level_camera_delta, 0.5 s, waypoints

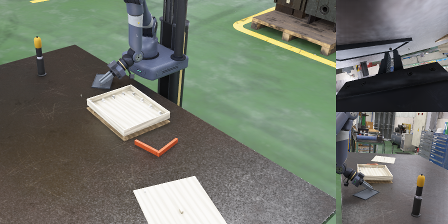R -285 1036 1902, -73 54 -42, 49 0 -87, 10. Base. Camera 1062, 3 54 84, 100 -5 0

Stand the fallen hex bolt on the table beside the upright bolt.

R500508500 B500500500
